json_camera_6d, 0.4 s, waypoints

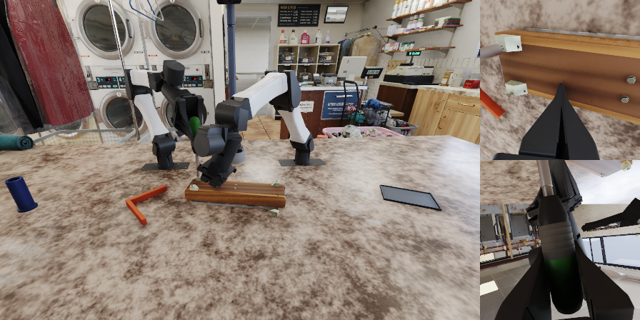R -135 -73 663, 59 69 -42, 74 -26 62, 33. L -77 75 679, -37 81 46, 87 48 -14, 0. Camera 1167, -1 -91 -41
{"right": {"position": [-0.135, -0.073, 0.663], "rotation": [-0.315, 0.677, 0.665, 0.743, -0.260, 0.617], "gripper": 0.033}, "left": {"position": [-0.077, 0.075, 0.679], "rotation": [0.334, -0.348, 0.876, 0.866, 0.479, -0.140], "gripper": 0.000}}

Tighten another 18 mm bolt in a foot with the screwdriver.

{"right": {"position": [-0.137, -0.073, 0.664], "rotation": [-0.302, 0.681, 0.667, 0.745, -0.268, 0.611], "gripper": 0.023}, "left": {"position": [-0.077, 0.075, 0.679], "rotation": [0.334, -0.348, 0.876, 0.867, 0.478, -0.140], "gripper": 0.000}}
